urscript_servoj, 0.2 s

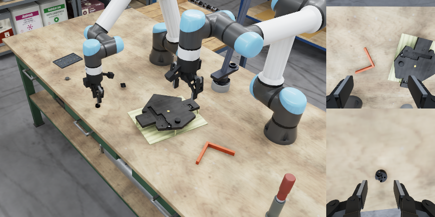R joints 0 21 110 131 90 8, 606 -285 61, 0 0 -100, 14 99 0, 44. L joints 9 0 91 90 90 9, 522 208 347, 0 -1 -100, 0 -100 1, 85. Camera 1241 849 1063, -53 -55 -64, -74 67 4
servoj([0.0019, 0.3660, 1.9236, 2.2863, 1.5702, 0.1410]) # right
rq_move(122) # right
servoj([0.1650, -0.0053, 1.5796, 1.5750, 1.5705, 0.1653]) # left
rq_move(0) # left

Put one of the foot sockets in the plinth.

servoj([0.0022, 0.3997, 1.9441, 2.3468, 1.5720, 0.1533]) # right
rq_move(133) # right
